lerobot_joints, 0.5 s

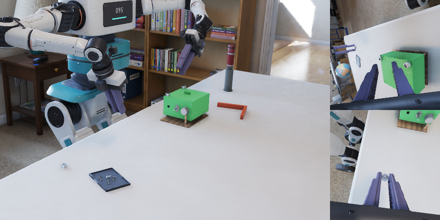R joints 67 83 -75 109 -70 73 -69, 382 -317 113, 1 46 -89, 100 0 1, 17. L joints 102 58 -112 114 -47 42 31, 413 73 186, 0 -76 -65, 0 65 -76, 34. Torso joints 330. Camera 1226 -1449 615, -47 81 -34, 86 51 3
{"right_j1.pos": 67.4, "right_j2.pos": 83.0, "right_j3.pos": -75.2, "right_j4.pos": 109.0, "right_j5.pos": -69.8, "right_j6.pos": 72.7, "right_j7.pos": -69.5, "right_grip.pos": 13, "left_j1.pos": 101.6, "left_j2.pos": 57.8, "left_j3.pos": -111.7, "left_j4.pos": 113.6, "left_j5.pos": -47.3, "left_j6.pos": 41.6, "left_j7.pos": 31.3, "left_grip.pos": 26, "t1.pos": 330.4}

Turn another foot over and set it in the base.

{"right_j1.pos": 63.9, "right_j2.pos": 78.7, "right_j3.pos": -75.8, "right_j4.pos": 107.9, "right_j5.pos": -44.4, "right_j6.pos": 61.1, "right_j7.pos": -79.9, "right_grip.pos": 0, "left_j1.pos": 69.5, "left_j2.pos": 66.0, "left_j3.pos": -91.1, "left_j4.pos": 108.6, "left_j5.pos": -10.5, "left_j6.pos": 44.8, "left_j7.pos": -14.2, "left_grip.pos": 26, "t1.pos": 331.6}
